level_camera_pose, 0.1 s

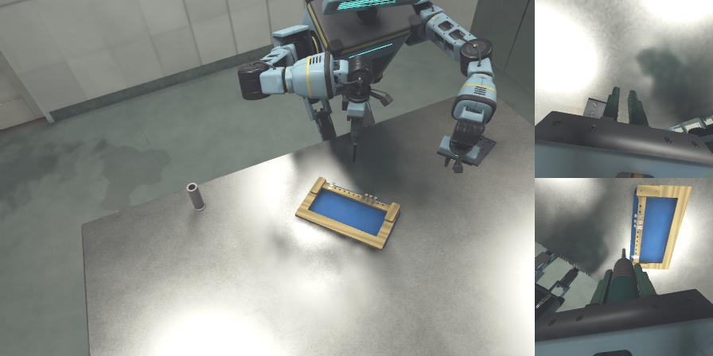R 168 919 984, -1 100 -1, -28 -1 -96, 36. L 487 1107 965, 4 96 26, -86 -10 50, 16. Base. Camera 1197, -9 75 66, 99 12 0
R542730496499600499472499404036 L622777491504596526414490550016 B500500500

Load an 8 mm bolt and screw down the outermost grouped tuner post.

R542729496499600499472499404000 B508519500
